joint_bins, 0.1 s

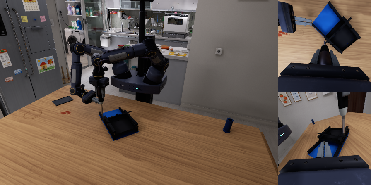R joints 22 62 -7 93 59 75 30, 452 -130 110, 3 98 -21, 98 -7 -16, 3. L joints -13 62 34 61 -47 80 50, 552 -46 237, 0 0 -100, 1 100 0, 32. Torso joints 553. Base. Camera 1300 501 723, -83 -32 -46, -37 93 3

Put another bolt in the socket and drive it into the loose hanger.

128 131 132 127 129 129 120 12 128 128 128 128 128 128 128 51 128 128 128 128
